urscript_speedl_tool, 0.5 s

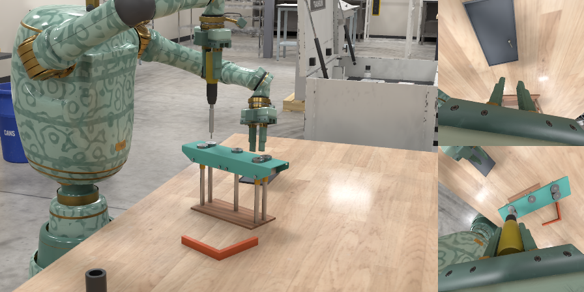R -16 262 1711, 0 100 0, 58 0 -82, 34. L 123 520 1903, -4 93 -36, 72 -22 -66, 26. Base. Camera 635, 0 26 97, 100 -1 0

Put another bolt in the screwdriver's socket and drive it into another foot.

speedl(in_tool([0.000, 0.000, 0.000, 0.00, 0.00, 0.00]), a=5) # right
rq_move(199) # right
speedl(in_tool([0.116, -0.021, 0.069, -0.04, -0.06, -1.22]), a=5) # left
rq_move(195) # left
set_base([0.000, 0.000, 0.000])
